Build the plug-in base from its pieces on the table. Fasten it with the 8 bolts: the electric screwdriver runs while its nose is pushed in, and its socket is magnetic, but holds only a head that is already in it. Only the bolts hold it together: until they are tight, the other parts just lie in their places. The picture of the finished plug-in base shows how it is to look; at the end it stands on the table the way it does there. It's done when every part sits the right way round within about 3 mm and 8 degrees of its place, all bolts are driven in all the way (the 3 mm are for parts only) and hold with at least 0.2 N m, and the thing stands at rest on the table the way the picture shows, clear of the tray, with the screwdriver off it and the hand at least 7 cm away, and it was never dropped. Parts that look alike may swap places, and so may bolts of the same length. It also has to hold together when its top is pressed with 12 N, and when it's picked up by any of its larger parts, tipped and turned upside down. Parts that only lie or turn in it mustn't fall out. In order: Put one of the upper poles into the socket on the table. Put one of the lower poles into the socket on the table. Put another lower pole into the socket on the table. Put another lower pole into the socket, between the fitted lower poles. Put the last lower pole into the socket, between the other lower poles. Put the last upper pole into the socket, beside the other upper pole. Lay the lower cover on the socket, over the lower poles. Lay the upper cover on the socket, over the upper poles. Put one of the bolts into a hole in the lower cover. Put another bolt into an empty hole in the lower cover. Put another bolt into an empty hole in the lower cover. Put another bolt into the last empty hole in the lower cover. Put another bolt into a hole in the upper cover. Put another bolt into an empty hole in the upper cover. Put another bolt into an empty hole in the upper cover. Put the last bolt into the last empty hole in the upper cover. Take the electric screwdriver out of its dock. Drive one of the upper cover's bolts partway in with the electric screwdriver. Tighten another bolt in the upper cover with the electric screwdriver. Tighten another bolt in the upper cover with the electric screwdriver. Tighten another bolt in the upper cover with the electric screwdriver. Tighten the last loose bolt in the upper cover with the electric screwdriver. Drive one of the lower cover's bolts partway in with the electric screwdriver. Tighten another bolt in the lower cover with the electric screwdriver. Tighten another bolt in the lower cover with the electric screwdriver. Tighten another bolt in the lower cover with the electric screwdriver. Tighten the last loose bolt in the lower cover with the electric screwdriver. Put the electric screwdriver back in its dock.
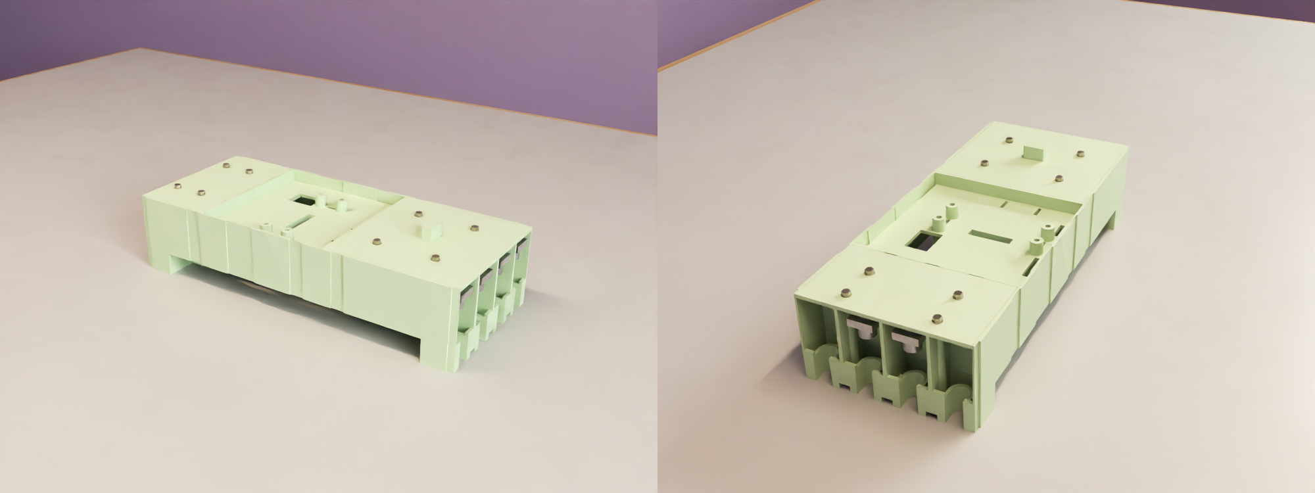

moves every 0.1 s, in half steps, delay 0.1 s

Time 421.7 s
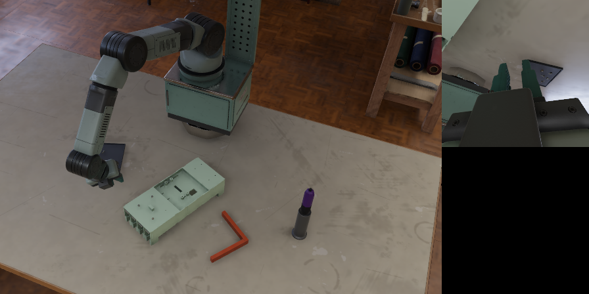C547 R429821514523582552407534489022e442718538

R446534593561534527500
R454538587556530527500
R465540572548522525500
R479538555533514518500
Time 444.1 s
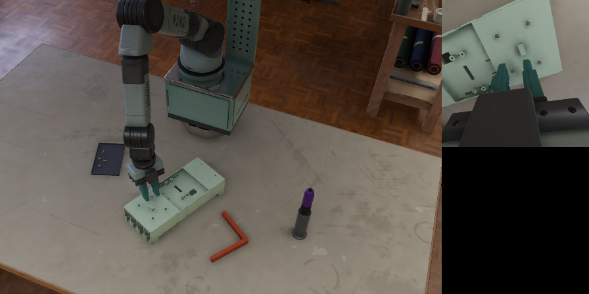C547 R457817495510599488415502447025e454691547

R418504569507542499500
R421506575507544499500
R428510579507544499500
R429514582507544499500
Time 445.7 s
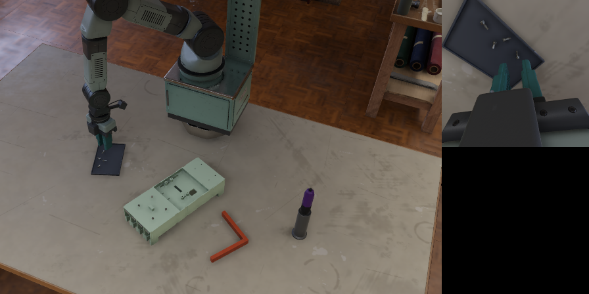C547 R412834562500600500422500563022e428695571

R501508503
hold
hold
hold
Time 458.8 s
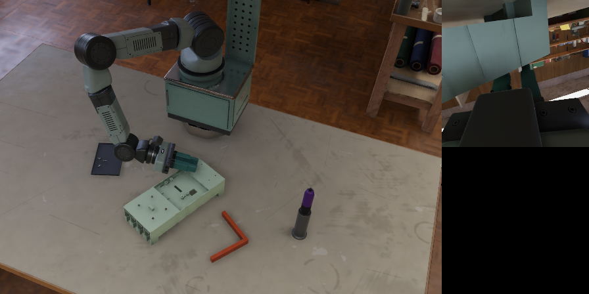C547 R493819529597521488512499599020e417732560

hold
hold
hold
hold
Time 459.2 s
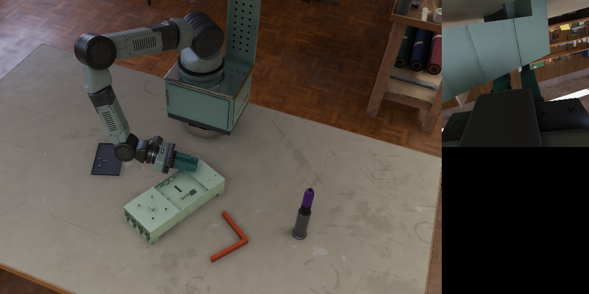C547 R493819529597521488512499599020e417732560

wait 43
R498500499
R496498500
R490490501499500502500
R483482506498498503505
R464482512496490511500
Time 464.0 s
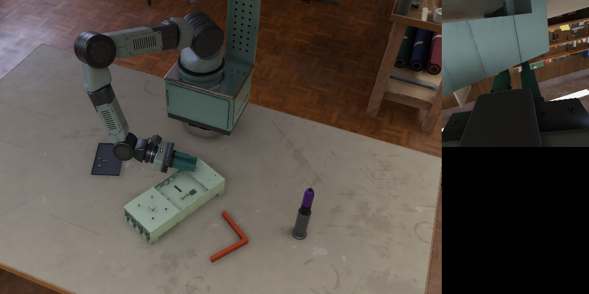C547 R492818529597522488512500599020e417731561

R444490519494482519500
R420500524490474526497
R404510529488466530500
R398516530488458530500
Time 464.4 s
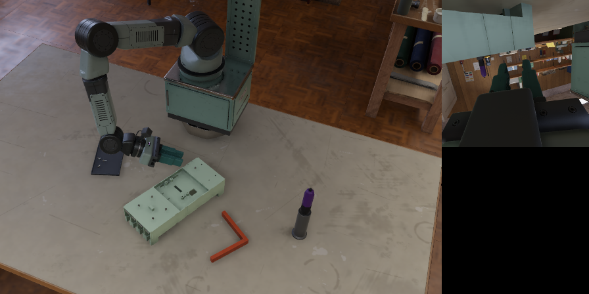C547 R479817533594535500498506600022e420721561

R398518530490454531500
R398518530492450527500
R398516530494448524500
R398520523496444519500
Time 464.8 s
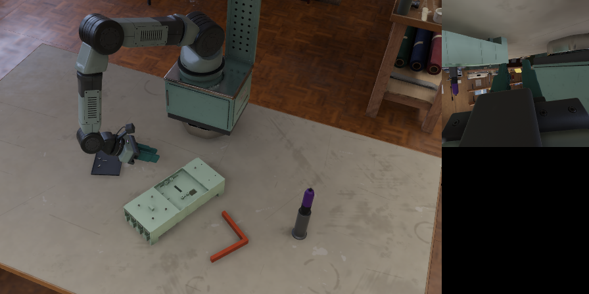C547 R457820539580554526464510593022e424715557

R396522513500442516500
R397524509505442512500
R393524507508440507500
R391524503513440501500
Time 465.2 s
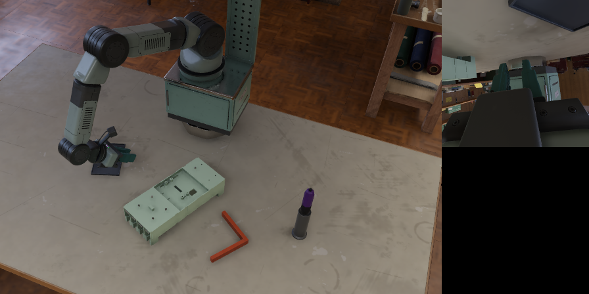C547 R435824542558561554430504571022e428720550

R395522496515442497500
R407524494516448495500
R420524496516456495500
R446526502512470495500
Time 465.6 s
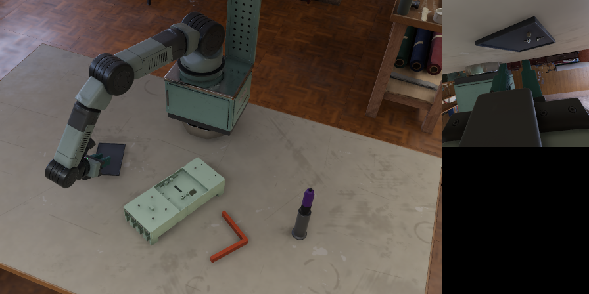C547 R414829542533553578408500539022e431738542

R474526506506484497500
R493520508504494497500
R502512505
hold
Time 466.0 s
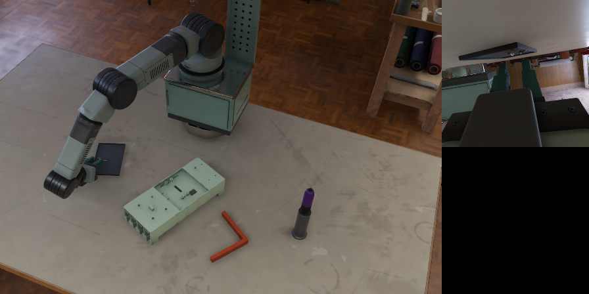C547 R409833543526548583405500530022e433750540

hold
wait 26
R500500500500500500490
hold
hold
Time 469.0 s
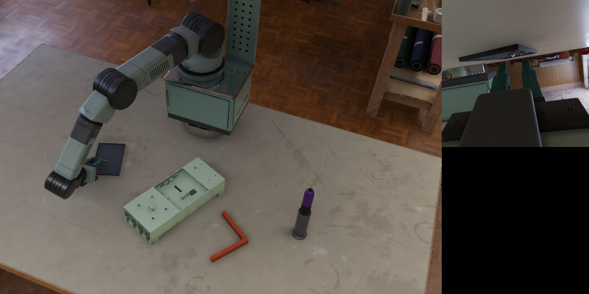C547 R409833543526548583405500530022e433750540

hold
R500502500
R501506498
R502508501
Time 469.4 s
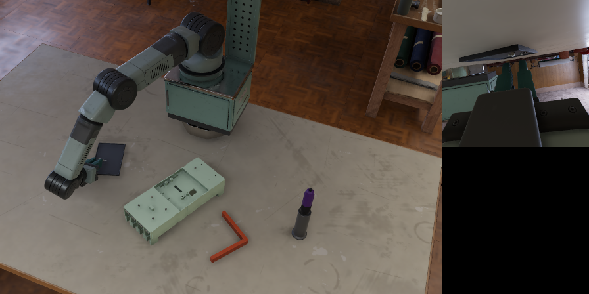C547 R409833543526549583405500530012e433751540

R504510505
R503510506
R502510505
R500510504
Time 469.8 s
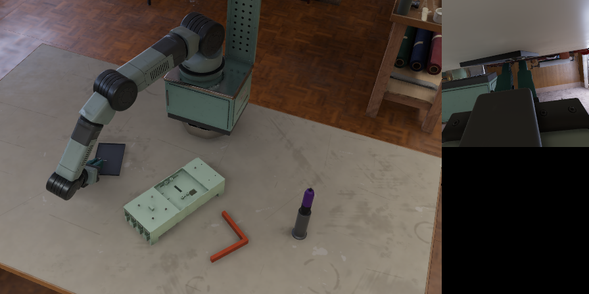C547 R409835543526548584405500530012e433752540

R502510505
R502508505
R501506503
hold
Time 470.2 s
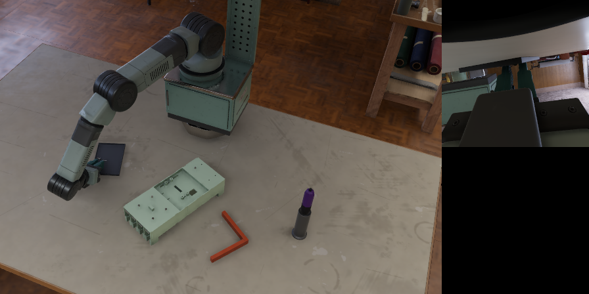C547 R410837544526548583405500530012e433753540

R500502500500498500497
hold
hold
hold
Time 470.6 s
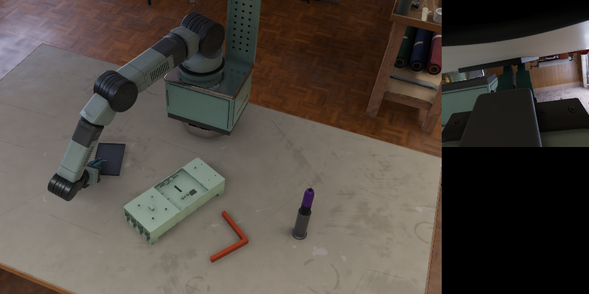C547 R410837544525548584404500529009e433753540

R500502500500500500491
hold
hold
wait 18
R503498499
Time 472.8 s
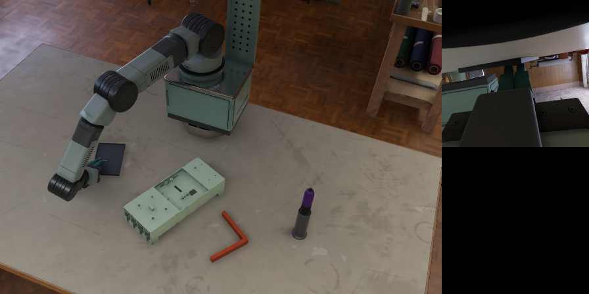C547 R409837544525548584404500529006e433753540

R506486497497500501500
R510472494496496500500
R526462482489488496500
R546458471480478491500e516402493
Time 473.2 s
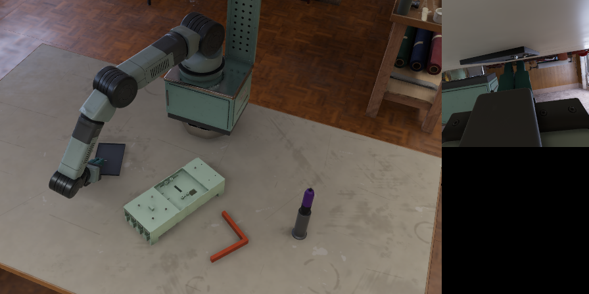C547 R411834544524550583404501527006e433748540

R568462460470468488500
R580470455465462485500
R592476450461458483500
R595480452461456480500
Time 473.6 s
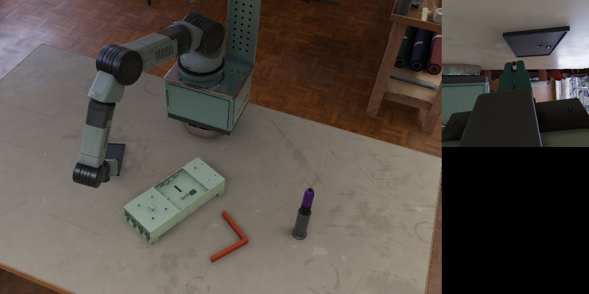C547 R426826535510566575401513501006e439726538

R596482460462454479500
R597482465463452480500
R602482465463450477500
R606482465464448475500
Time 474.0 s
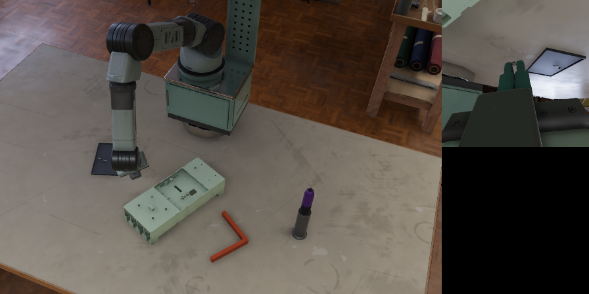C547 R446823527498583555410523463006e447708539

R605482472465448476500e525446521
R606482474465446476500
R607484477464444473500
R610486479465444472500
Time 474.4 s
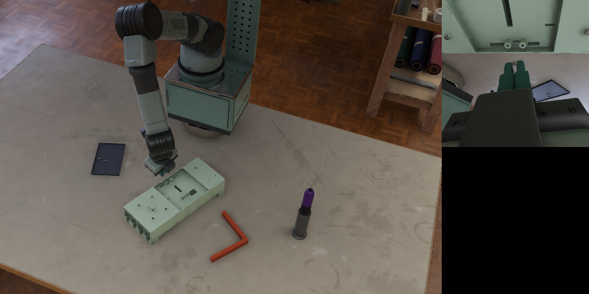C547 R469819521497595531436522426006e454696543

R610492483465442472500
R608498487467444473500
R594506491471450475500
R578512495475458479500
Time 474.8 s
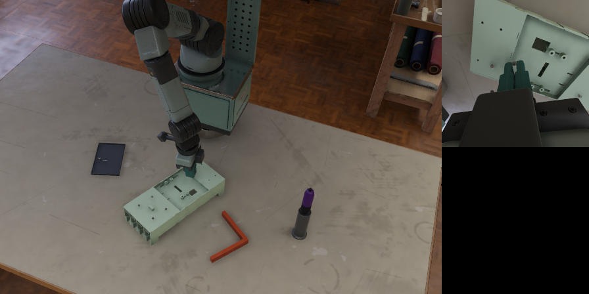C547 R492818517509599508476510404006e459690545

R554516498483472486500
R525518500492488493500
R507514499499496497500
R500508500
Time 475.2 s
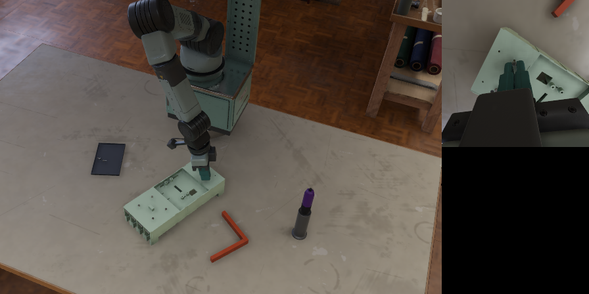C547 R501821517517599500493501400006e462691542

R498502499500500500500
hold
hold
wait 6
R499504502
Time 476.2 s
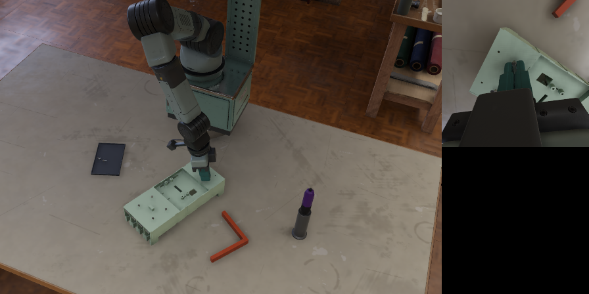C547 R501821517517599500494502400006e462691542

R498506503
R499506502
R500506500
R499504497
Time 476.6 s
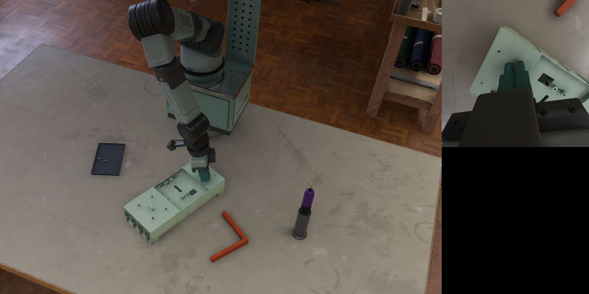C547 R501822517517599501494502400006e462692541

hold
R501502498
hold
R499504502
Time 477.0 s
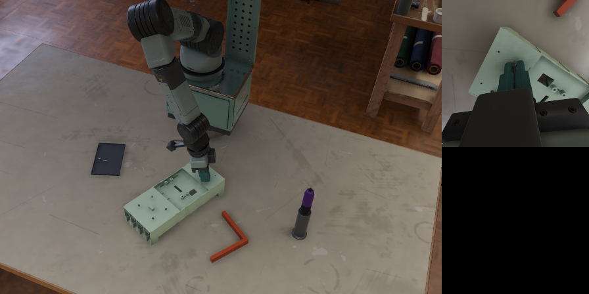C547 R501822517517599501494502400006e462692541

hold
hold
R500500500
hold
hold
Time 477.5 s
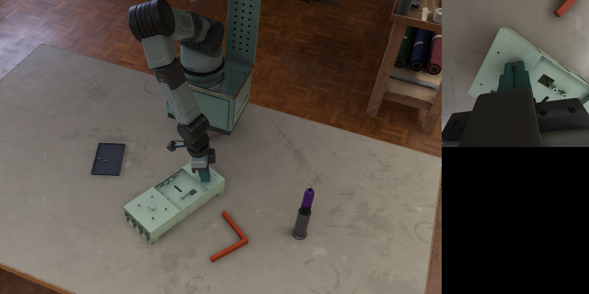C547 R501823517517599500494501400006e463692541

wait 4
R499500502
hold
R497502501
hold
R499502502502500501514
hold
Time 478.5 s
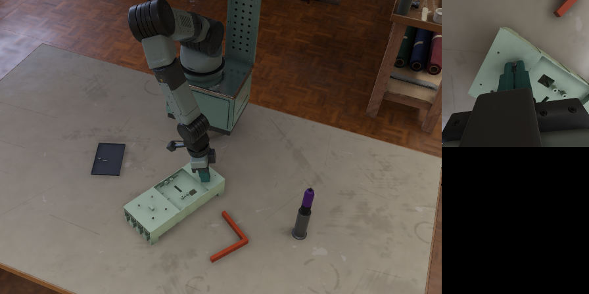C547 R501823517517598500494501400006e463692541

hold
R500500496
hold
hold
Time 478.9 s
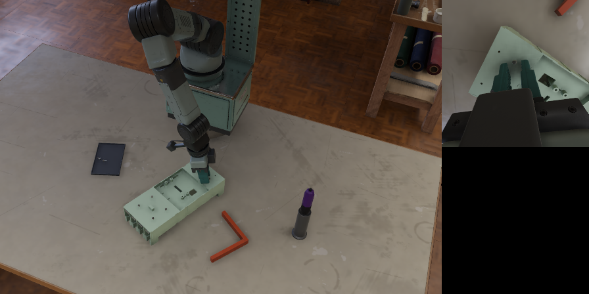C547 R501823518517599501494502400020e463692541

hold
hold
hold
hold
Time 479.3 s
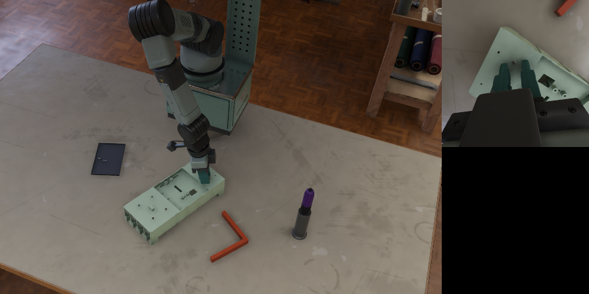C547 R501823517517599501494502400020e463692541

hold
hold
hold
hold
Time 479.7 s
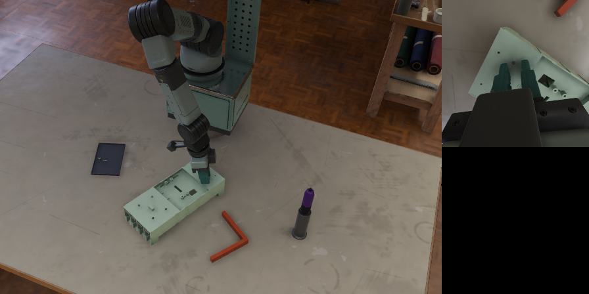C547 R501823517517599501494502400020e463692541

hold
hold
hold
hold
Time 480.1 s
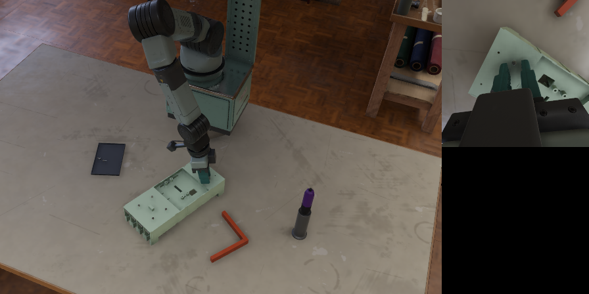C547 R501823517517599501494502400020e463692541

hold
hold
hold
hold
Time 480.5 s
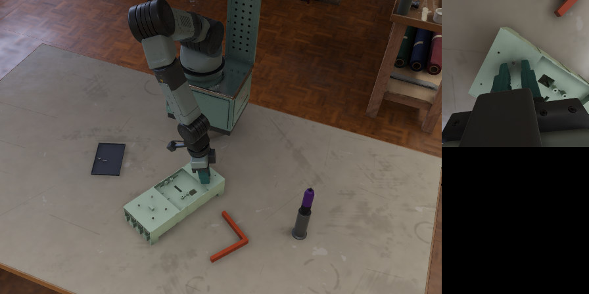C547 R501823517517599501494502400020e463692541

hold
hold
hold
hold
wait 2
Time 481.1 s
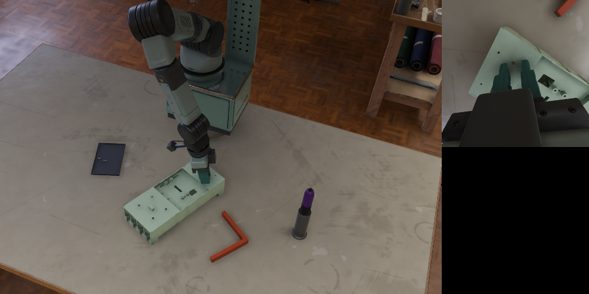C547 R501823517517599501494502400020e463692541

hold
hold
hold
hold
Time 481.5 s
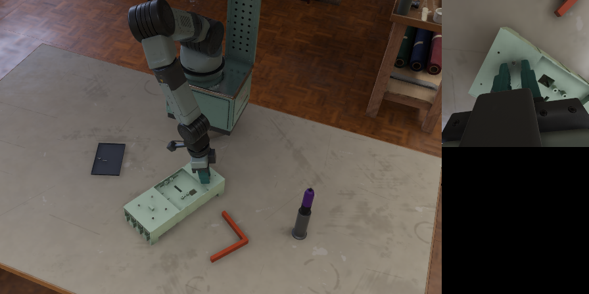C547 R501823517517599501494502400020e463692541

hold
hold
hold
hold
hold
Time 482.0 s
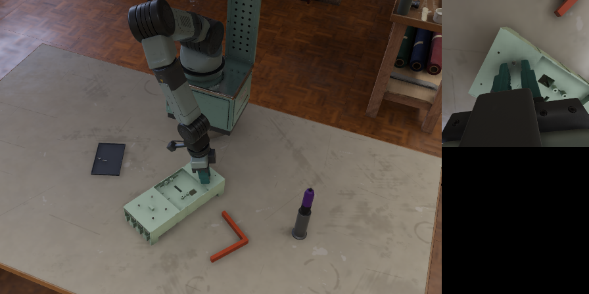C547 R501823517517599501494502400020e463692541

hold
hold
hold
hold
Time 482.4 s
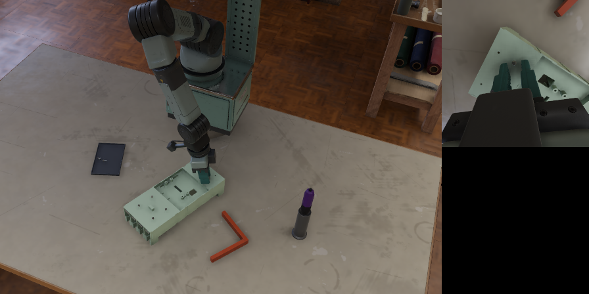C547 R501823517517599501494502400020e463692541

hold
hold
hold
hold
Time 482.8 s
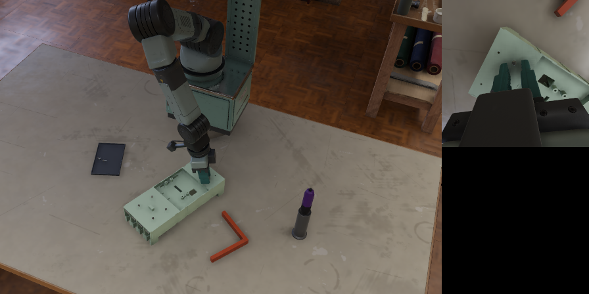C547 R501823517517599501494502400020e463692541

hold
hold
hold
hold
hold
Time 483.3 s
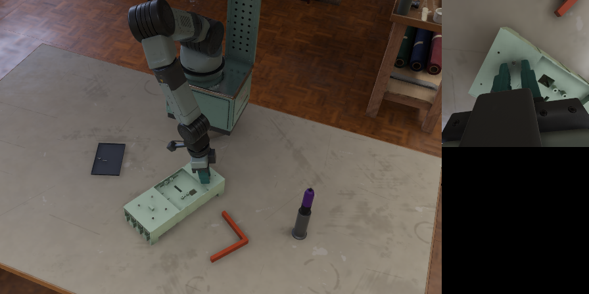C547 R501823517517599501494502400020e463692541

hold
hold
hold
hold
hold
